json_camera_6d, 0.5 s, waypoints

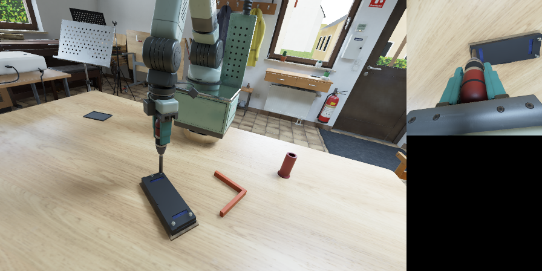R -123 3 546, -12 86 49, 58 46 -67, 35. Camera 458, 12 -87 -49
{"arm": {"position": [-0.123, 0.003, 0.546], "rotation": [0.803, -0.202, 0.560, 0.583, 0.459, -0.670], "gripper": 0.035}}

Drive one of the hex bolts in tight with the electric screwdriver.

{"arm": {"position": [-0.123, 0.006, 0.548], "rotation": [0.803, -0.202, 0.561, 0.583, 0.460, -0.669], "gripper": 0.025}}
